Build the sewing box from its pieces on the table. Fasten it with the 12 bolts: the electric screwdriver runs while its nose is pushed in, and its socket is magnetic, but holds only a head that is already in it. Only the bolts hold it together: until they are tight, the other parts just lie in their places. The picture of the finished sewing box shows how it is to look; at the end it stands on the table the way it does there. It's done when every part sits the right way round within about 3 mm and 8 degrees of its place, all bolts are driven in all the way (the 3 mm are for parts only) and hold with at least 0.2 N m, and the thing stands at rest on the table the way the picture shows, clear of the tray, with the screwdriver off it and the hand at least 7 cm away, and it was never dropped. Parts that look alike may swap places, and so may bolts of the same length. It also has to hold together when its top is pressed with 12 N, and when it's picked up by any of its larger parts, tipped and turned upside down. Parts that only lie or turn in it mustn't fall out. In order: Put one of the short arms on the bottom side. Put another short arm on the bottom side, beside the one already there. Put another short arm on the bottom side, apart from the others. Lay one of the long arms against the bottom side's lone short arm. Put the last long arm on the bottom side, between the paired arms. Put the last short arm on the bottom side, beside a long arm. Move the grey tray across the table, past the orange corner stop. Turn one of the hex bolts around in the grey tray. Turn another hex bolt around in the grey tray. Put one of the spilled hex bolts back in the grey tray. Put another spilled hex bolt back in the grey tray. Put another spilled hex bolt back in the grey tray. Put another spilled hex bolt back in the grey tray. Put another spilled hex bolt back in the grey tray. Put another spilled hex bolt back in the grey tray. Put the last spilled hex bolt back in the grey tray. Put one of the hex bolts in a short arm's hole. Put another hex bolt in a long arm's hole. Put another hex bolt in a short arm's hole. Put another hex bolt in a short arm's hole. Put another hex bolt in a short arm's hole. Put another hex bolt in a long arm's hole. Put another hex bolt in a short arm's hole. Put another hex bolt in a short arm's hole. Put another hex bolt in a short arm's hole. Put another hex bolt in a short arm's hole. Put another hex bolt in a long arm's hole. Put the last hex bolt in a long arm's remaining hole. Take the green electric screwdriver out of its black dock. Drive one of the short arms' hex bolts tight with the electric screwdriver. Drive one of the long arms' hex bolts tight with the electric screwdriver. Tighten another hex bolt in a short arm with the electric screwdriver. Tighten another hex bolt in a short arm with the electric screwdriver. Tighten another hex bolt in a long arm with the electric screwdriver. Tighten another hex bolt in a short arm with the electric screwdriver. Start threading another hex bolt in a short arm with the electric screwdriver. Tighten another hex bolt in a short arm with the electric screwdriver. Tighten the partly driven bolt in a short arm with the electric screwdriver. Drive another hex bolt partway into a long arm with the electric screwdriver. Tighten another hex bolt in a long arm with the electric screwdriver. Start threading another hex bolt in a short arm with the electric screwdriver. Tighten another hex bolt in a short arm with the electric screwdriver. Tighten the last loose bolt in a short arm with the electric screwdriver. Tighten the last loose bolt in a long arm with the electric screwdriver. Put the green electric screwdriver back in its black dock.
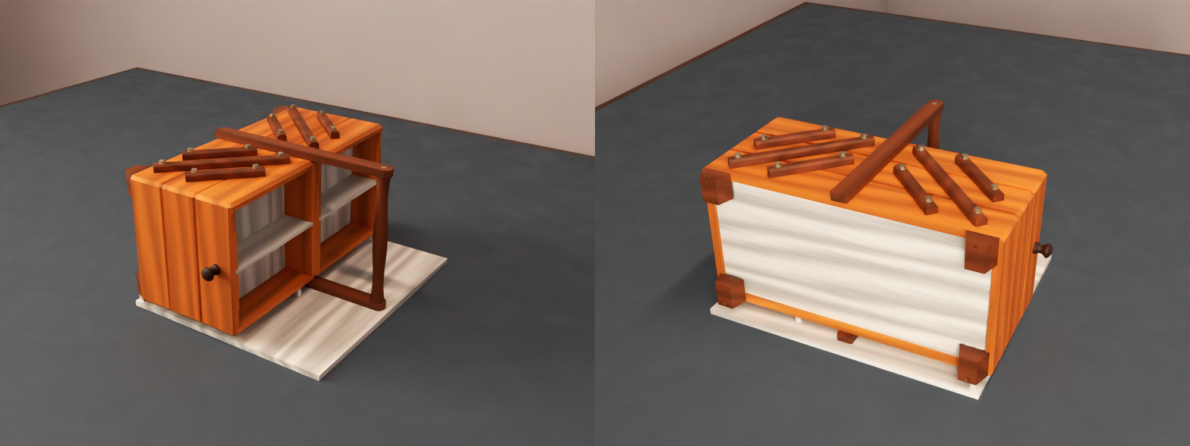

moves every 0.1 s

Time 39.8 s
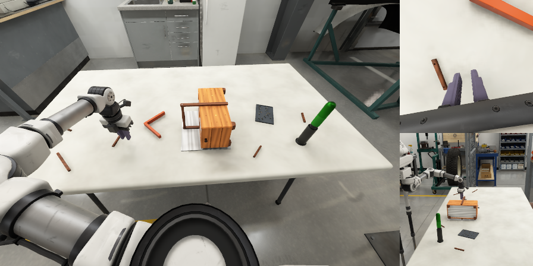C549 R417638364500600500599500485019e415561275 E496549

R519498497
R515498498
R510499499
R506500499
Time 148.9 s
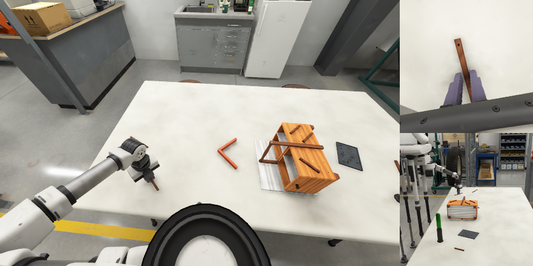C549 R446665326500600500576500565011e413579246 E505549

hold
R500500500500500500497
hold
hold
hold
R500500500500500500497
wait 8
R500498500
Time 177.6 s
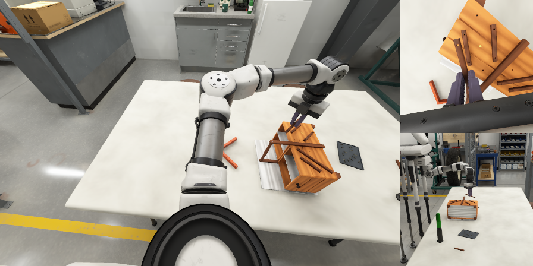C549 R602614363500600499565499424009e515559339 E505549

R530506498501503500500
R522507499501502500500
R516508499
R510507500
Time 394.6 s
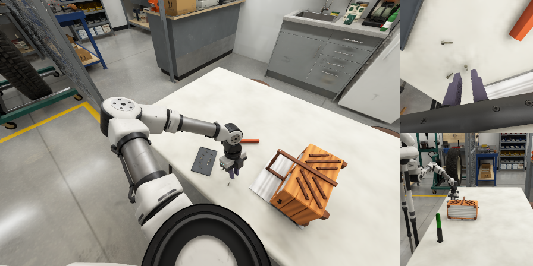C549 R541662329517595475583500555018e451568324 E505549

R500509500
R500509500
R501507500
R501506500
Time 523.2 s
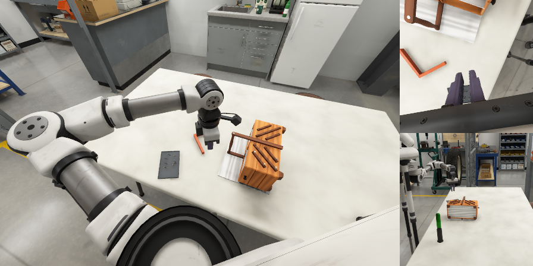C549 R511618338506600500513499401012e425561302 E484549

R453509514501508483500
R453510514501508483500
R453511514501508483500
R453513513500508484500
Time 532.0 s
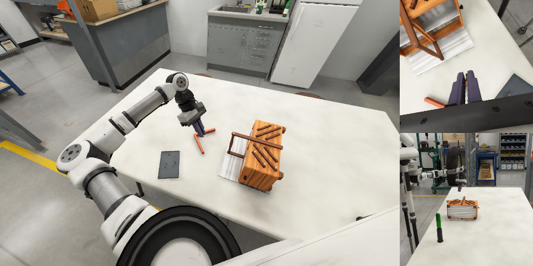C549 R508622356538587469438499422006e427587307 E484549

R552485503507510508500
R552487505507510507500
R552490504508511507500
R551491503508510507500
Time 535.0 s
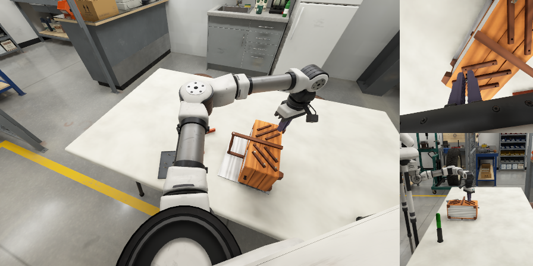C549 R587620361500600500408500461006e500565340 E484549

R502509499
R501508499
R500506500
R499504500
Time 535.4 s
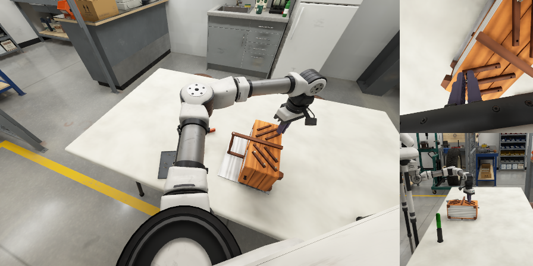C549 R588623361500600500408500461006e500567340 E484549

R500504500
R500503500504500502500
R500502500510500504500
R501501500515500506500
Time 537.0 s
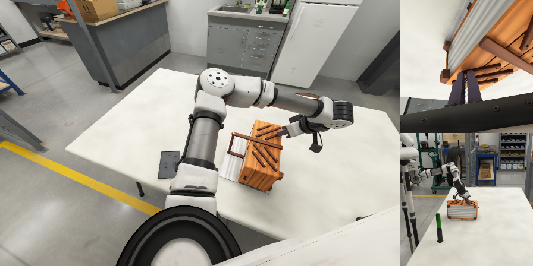C549 R588624360481587545408500461006e510556337 E484549

R500502500
R500503500
R500504499
R500503500
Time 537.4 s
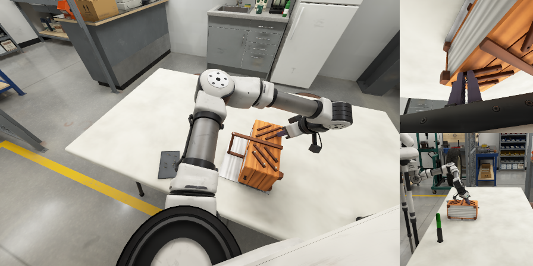C549 R588625360481587545408500461006e510557338 E484549

R500502501
hold
R499502501
R498502500
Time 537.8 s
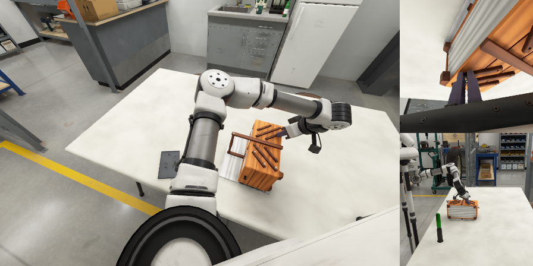C549 R588626360481587545408500461006e511557338 E484549

R499502499
R500502498
R502502498
R502502499
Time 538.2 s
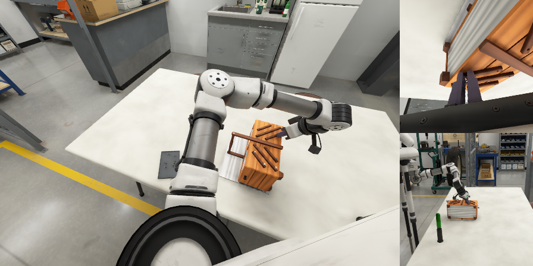C549 R588626360481587545408500461006e511557338 E484549

R502502501
R501502502
R499502502
hold
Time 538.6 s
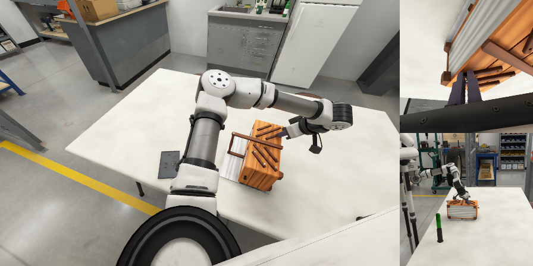C549 R588626360481587545408500461006e511557338 E484549

R498502501
R498502500
hold
hold
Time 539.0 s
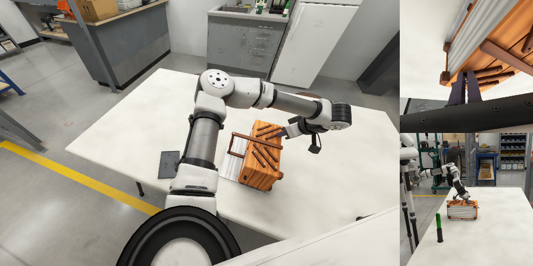C549 R588626360481587545408500461006e510557338 E484549

R500502500
hold
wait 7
R500501500
R501499499
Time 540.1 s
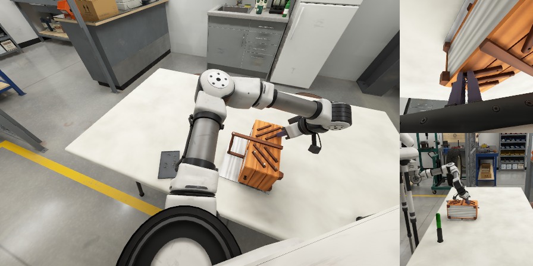C549 R588626360481587545408500461006e511557338 E484549

hold
R500500499
R500502500
R500503501
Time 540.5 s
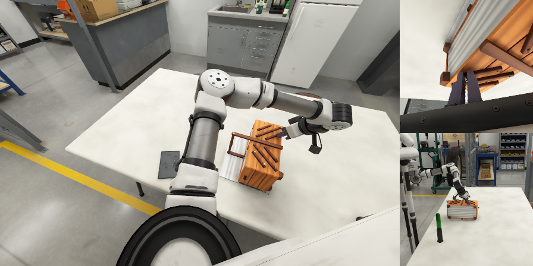C549 R588626360481587545408500461006e511557338 E484549

hold
R499502501
R498502500
R498502499
R499502498
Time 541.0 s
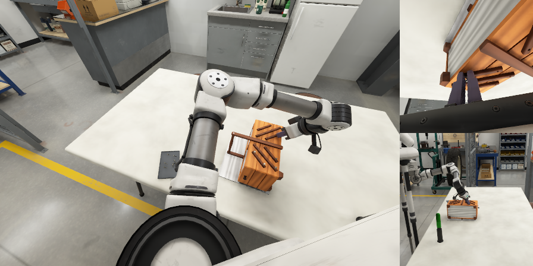C549 R588626360481587545408500461006e510557338 E484549

R500501498
R501501498
R501501500
hold
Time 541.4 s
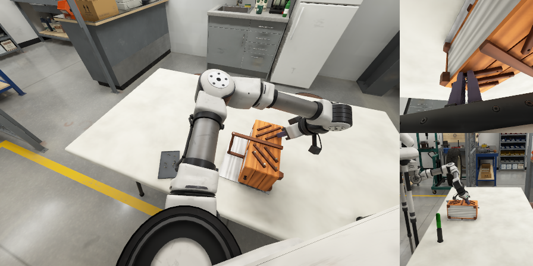C549 R588626360481587545408500461006e511557338 E484549

R500501501
hold
R499502500
hold
hold
R500502500
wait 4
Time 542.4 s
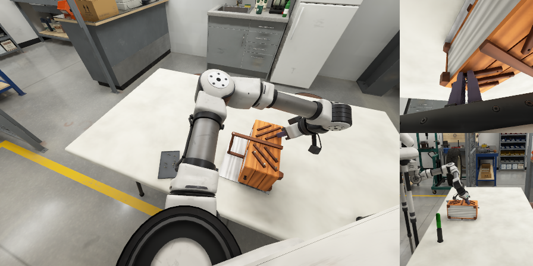C549 R588626360481587545408500461006e511557338 E484549

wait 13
R500502500500500500505
hold
hold
hold
R500501500
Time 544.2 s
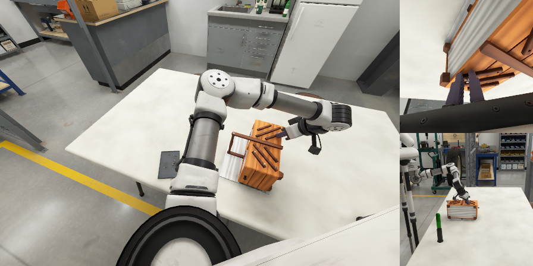C549 R588626360481587545408500461011e511557338 E484549

hold
R500499500
R500495500
R500491500500500500504
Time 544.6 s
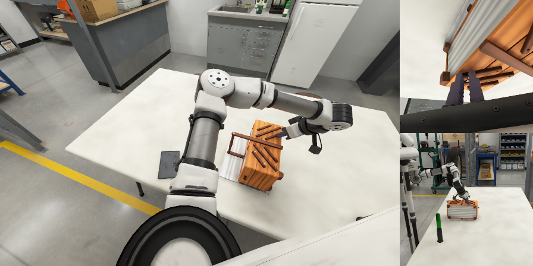C549 R588625360481587545408500461011e511557337 E484549

R499487500
R495486500499500500500
R488486500
R478488500497500499497
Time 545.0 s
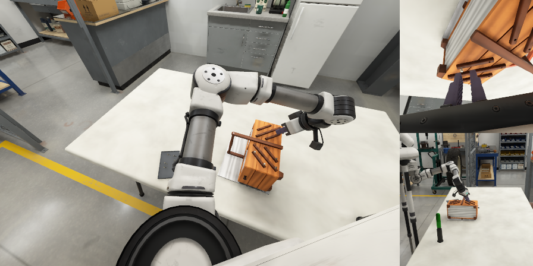C549 R585619360481588544408500461015e508554337 E484549

R470490500495499498500e465497502
R461492500492499497500
R454494500488499495507
R450496499485498494500
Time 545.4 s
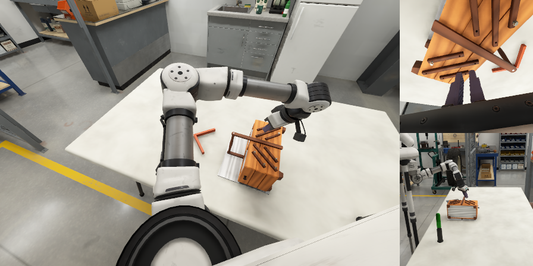C549 R568616359486594532408500460012e489553337 E484549

R448499498484498493500
R448502498483498493500
R448503499483498493500
R448503500484498493500
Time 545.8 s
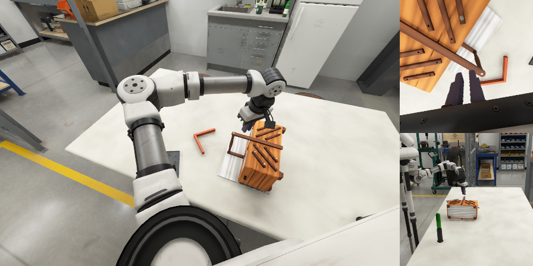C549 R547617358496600509410500457012e464558332 E484549

R448504499484498493500e449524480
R448505499484498493500
R448507500484498493500
R448508500484498492500
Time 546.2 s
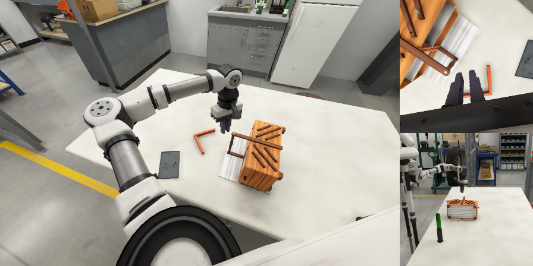C549 R525619358507599486411500455012e444568323 E484549

R448509498484498492500
R449510498485498493500
R450512498485498493500
R451515499484498493500e481507481
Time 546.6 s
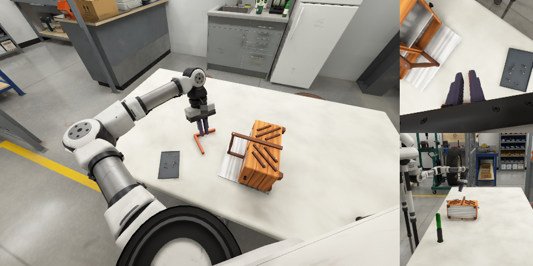C549 R507623357517593468412500453012e432577313 E484549

R451518501484499492500e485503484
R451520502485499492500e489499488
R454523501486498492500e493499492
R456525500486498493500e498498497
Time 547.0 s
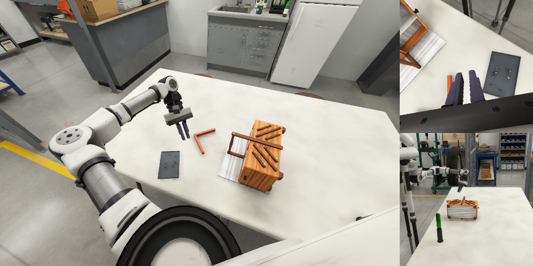C549 R484633358530580448413500450012e427578307 E484549

R459528500486498493500e503502504
R463531501487499493500e507507508
R469532501489499494500e509511511
R476528500491499495500
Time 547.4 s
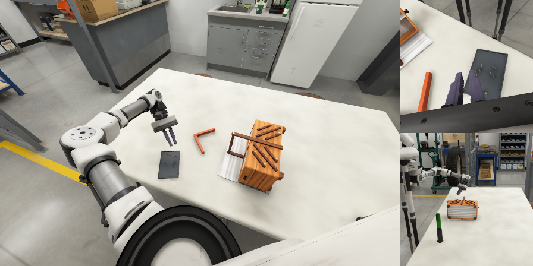C549 R471643358538567436414500449012e429579310 E484549

R483527499494499497500
R489524500497500498500
R494523500
R497517501499500500500
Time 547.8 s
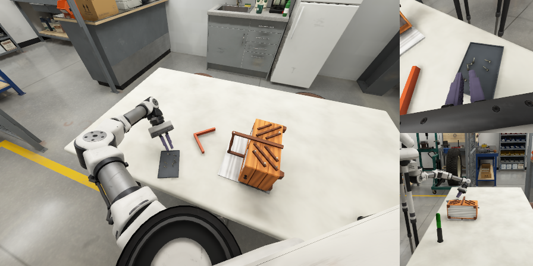C549 R466653358541562433414500448012e432586312 E484549

R499511501
R499506501
hold
hold
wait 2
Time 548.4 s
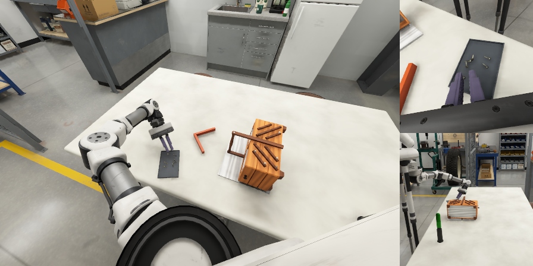C549 R465655358541561432415500448012e433588313 E484549

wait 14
R501501499
R502502497
R504503493
R506505489
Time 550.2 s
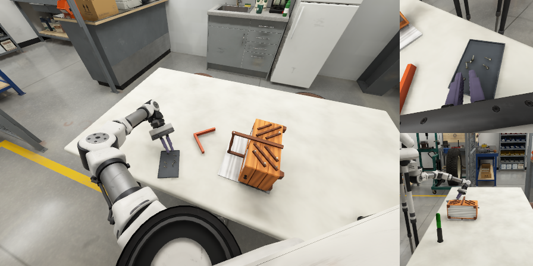C549 R466655357541561432415500448012e432588312 E484549

R507507487
R508508486
R508508487
R506506489
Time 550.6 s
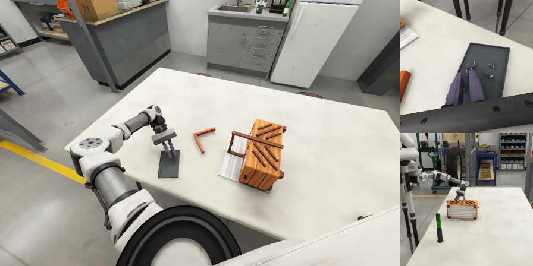C549 R469659351541561432415500448012e429589308 E484549

R505505493
R503505496
R501505498
R500504498
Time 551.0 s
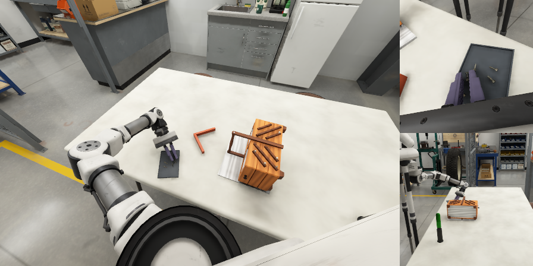C549 R471661349541561432415500448012e428590307 E484549

R500503498
hold
hold
R501500500500500500495
hold
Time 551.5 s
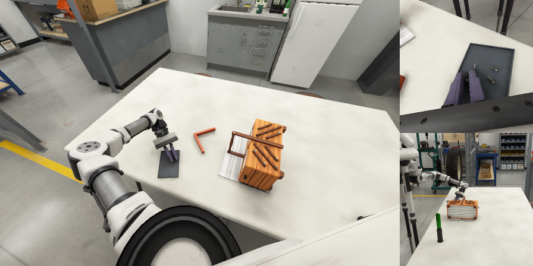C549 R471662348541561432415500448012e428591307 E484549

hold
hold
R500500500500500500497
hold
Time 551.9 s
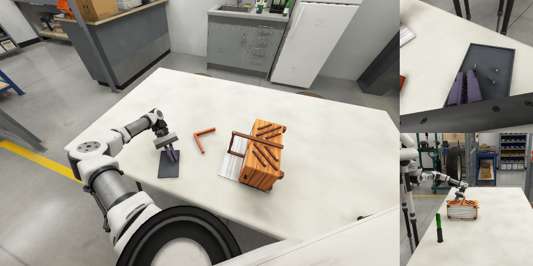C549 R471662348541561432415500448006e428591307 E484549

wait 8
R500499500
R500496500
R500491501
R500487501
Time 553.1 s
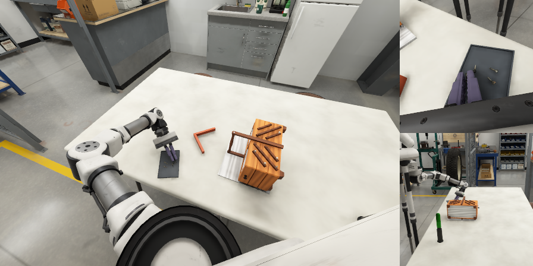C549 R471660348541561432415500448006e428590307 E484549

R501482501501500500500
R503477500501501501500
R508472500502501502500e496479498
R514468502504501502500
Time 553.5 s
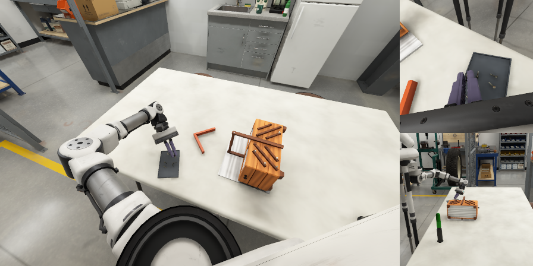C549 R473651349540563433414499449006e426584306 E484549

R522465503506501503500
R529464504507501504500
R536465505508501505500
R541467506509502505500e509471509
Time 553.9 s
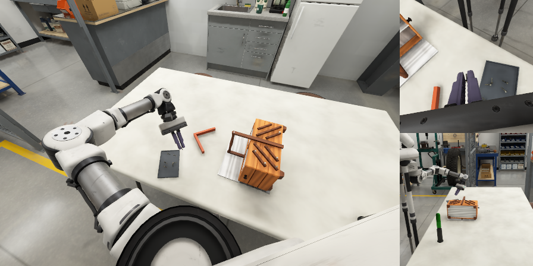C549 R484636350535572439413500450006e426573306 E484549

R543471507509502505500
R544474508509501505500
R545478509510501505500
R547479509510502505500e522477517
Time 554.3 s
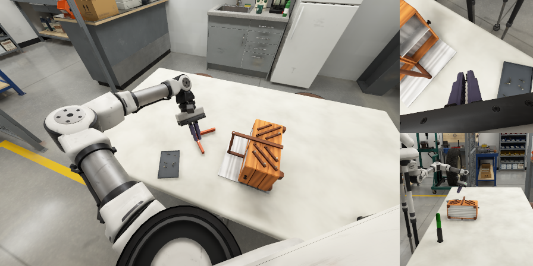C549 R502626354527582449412499452006e432563312 E484549

R548481508509502504500
R548483508509502504500
R548486508510501505500e530480518
R549487508510501505500
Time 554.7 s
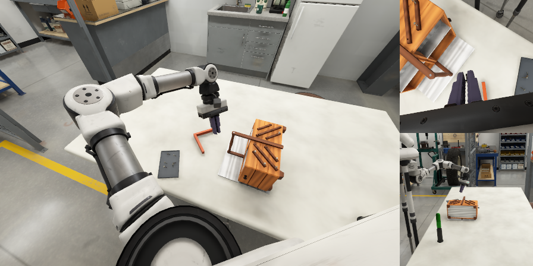C549 R522619357520590460411499454006e444555320 E484549

R550487508510502504500
R550489508510502504500
R551491509510501504500
R551492510510501504500e542496518
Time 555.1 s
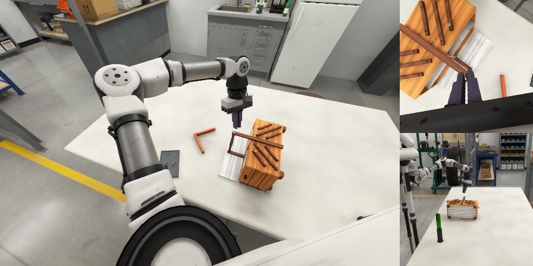C549 R543614360513595473410499456006e460548328 E484549

R551493511510502504500
R551495511510502505500
R551496511510502505500
R551497510510502504500
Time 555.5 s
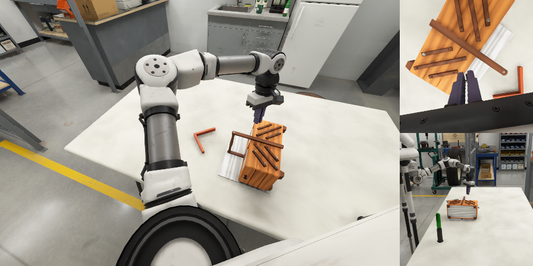C549 R564611365505599486409499459006e480546334 E484549

R548499509510501503500
R543502507509501503500
R537505506507501502500
R533507506504501502500
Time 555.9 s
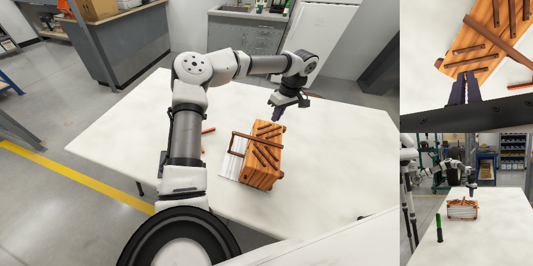C549 R582612368501600497408499460006e498546336 E484549

R527509506503500501500
R520510505
R512510503
R506508502
